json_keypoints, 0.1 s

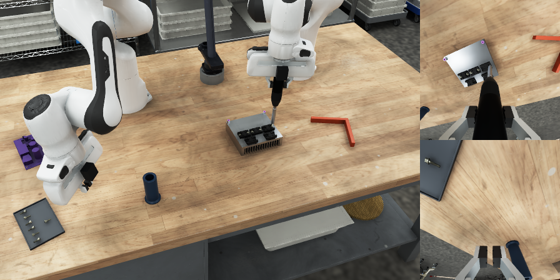R 535 -537 103, 4 17 -98, -81 59 7, 7. L 408 83 223, 3 -1 -100, 34 94 0, 34. Camera 1307 -427 917, -70 22 -68, 30 95 0
{"right": {"points": [529.8, -557.5, 221.2, 546.1, -544.5, 102.2, 524.3, -528.6, 104.1]}, "left": {"points": [404.8, 84.6, 342.7, 417.5, 108.6, 222.8, 399.3, 58.3, 222.8]}}

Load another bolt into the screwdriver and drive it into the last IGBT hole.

{"right": {"points": [533.6, -584.0, 212.3, 551.3, -574.7, 93.0, 523.0, -564.0, 93.5]}, "left": {"points": [404.9, 84.5, 343.6, 411.8, 92.7, 223.6, 405.0, 73.9, 223.6]}}
